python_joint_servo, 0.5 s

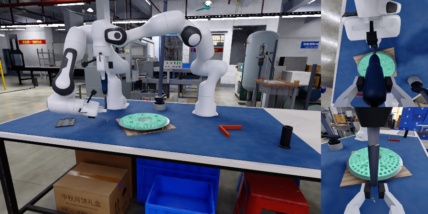R joints -9 38 6 118 55 92 23, 494 -209 106, -46 87 -17, 88 47 0, 14. L joints 18 40 48 80 -30 74 2, 489 -202 291, 0 1 -100, -92 -39 0, 36. Camera 1406 326 380, -95 -21 -24, -22 97 1
right.servo_j([-0.154, 0.656, 0.097, 2.051, 0.966, 1.597, 0.395])
right.gripper.move(0.014)
left.servo_j([0.320, 0.702, 0.844, 1.388, -0.530, 1.293, 0.026])
left.gripper.move(0.036)

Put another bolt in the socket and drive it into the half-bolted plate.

right.servo_j([-0.154, 0.658, 0.097, 2.051, 0.965, 1.598, 0.395])
left.servo_j([0.319, 0.700, 0.845, 1.385, -0.528, 1.296, 0.025])
left.gripper.move(0.027)
